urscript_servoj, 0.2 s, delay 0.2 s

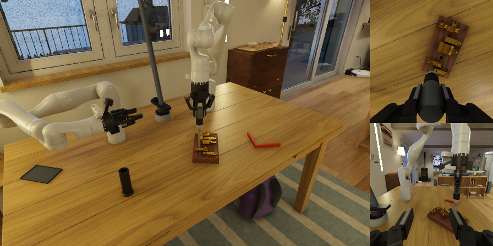R joints -90 91 -83 116 1 64 97, 333 -304 260, 0 100 0, 100 0 0, 60. L joints 30 38 -27 69 16 75 146, 457 -54 240, 1 -2 -100, 36 93 -2, 31. Camera 1186 -616 687, -73 49 -48, 57 82 -3
servoj([-1.5636, 1.5887, -1.4468, 2.0182, 0.0148, 1.1170, 1.6897]) # right
rq_move(75) # right
servoj([0.5199, 0.6610, -0.4656, 1.2073, 0.2832, 1.3152, 2.5445]) # left
rq_move(163) # left

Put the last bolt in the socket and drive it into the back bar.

servoj([0.5299, 0.6728, -0.4637, 1.1842, 0.2879, 1.3280, 2.5410]) # left
rq_move(255) # left
